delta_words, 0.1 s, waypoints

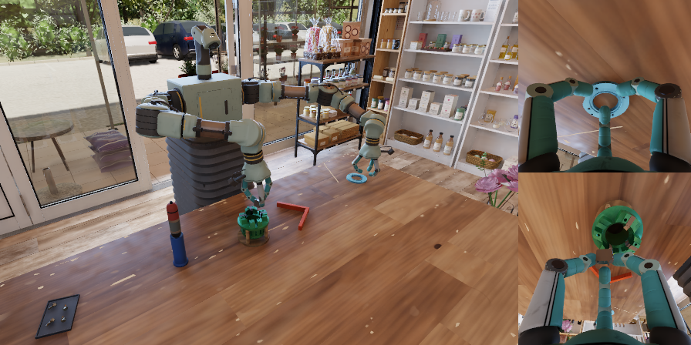R 0 541 858, 12 99 5, -20 -3 98, 16, tips 0 -20 146, 16 10 145, -8 5 141. L 499 667 1283, 0 100 1, 38 1 -93, 37, tips 0 27 132, 23 -13 132, -23 -13 132. Base. Camera 1460, 0 46 89, 100 1 0

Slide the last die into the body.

R left 5 down 10 near 22 cw 26 tipleft 4 close 15t500507497i494491496m500500500 L right 0 tipaway 0 close 1t500501500i501501500m501501500 B500501500
